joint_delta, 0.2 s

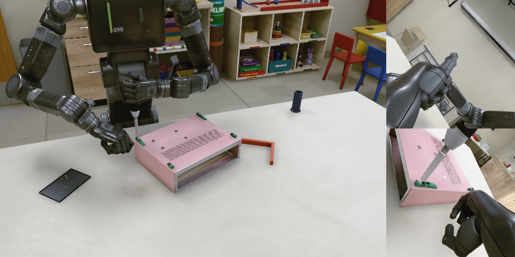R joints 16 36 -33 104 65 -58 -40, 399 -118 100, 9 13 -99, 37 92 15, 4, tips 17 33 106, 18 61 107, 7 43 74, -10 41 66, -21 39 60. L joints 10 18 -36 110 106 -44 13, 292 -92 322, -53 -84 10, -85 52 -12, 0, tips 65 -95 80, 21 -41 77, 5 -34 69, -11 -32 68, -29 -46 76. Torso joints 394. Base. Camera 1390 -193 792, -81 27 -52, 32 95 0

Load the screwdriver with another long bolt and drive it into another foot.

R500500500500500500500499t500501500i500500500m500500500r500500500l500500500 L501500497502495502503500t499499500i500499497m500498496r500499497l500500499 B500500500
